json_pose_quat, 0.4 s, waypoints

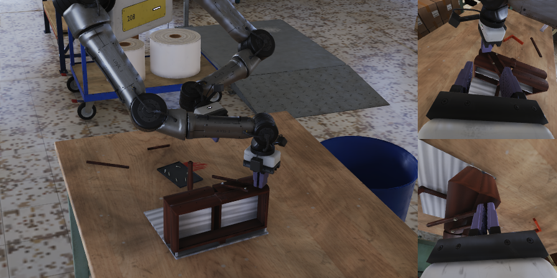R 553 -50 180, 0 0 -100, 100 9 0, 6. L 393 -4 275, 90 -25 -36, -27 -96 0, 54. Base. Camera 1321 -1506 1174, -49 74 -46, 83 56 2
{"right": {"position": [0.553, -0.050, 0.180], "rotation": [0.001, 0.675, 0.738, 0.002], "gripper": 0.006}, "left": {"position": [0.393, -0.004, 0.275], "rotation": [0.076, 0.818, -0.114, 0.559], "gripper": 0.054}, "base": [0.000, 0.000, 0.000]}

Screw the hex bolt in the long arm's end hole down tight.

{"right": {"position": [0.552, -0.050, 0.181], "rotation": [-0.002, 0.252, 0.968, 0.001], "gripper": 0.021}, "left": {"position": [0.392, -0.004, 0.274]}}
